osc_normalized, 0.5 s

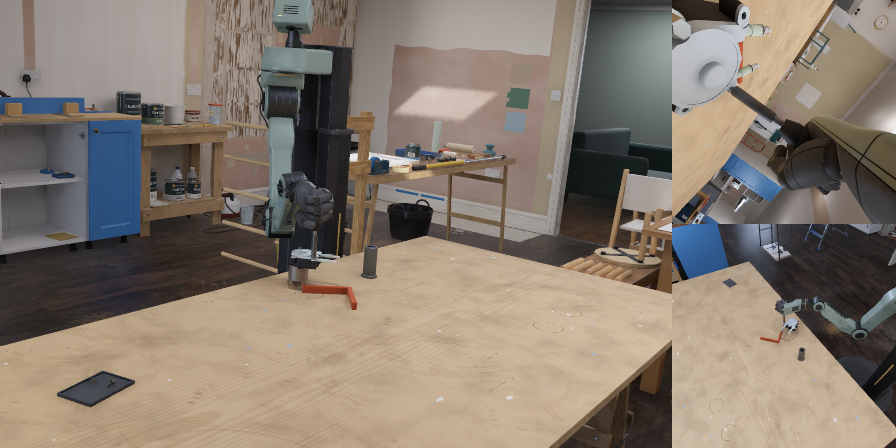R 529 517 218, 94 34 -6, -34 94 -3, 0, tips 44 75 124, 27 47 79, 7 46 79, -13 43 72. Base. Camera 1903 1707 615, -77 -60 -22, -63 77 7

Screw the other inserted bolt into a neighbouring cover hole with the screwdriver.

[0.000, 0.000, 0.000, 0.000, 0.000, 0.000, 1.00, 0.000, 0.000, 0.000, -0.009, 0.000, 0.000, 0.000, 0.000, 0.000, 0.000, 0.000, 0.000, 0.000, 0.000, 0.000]
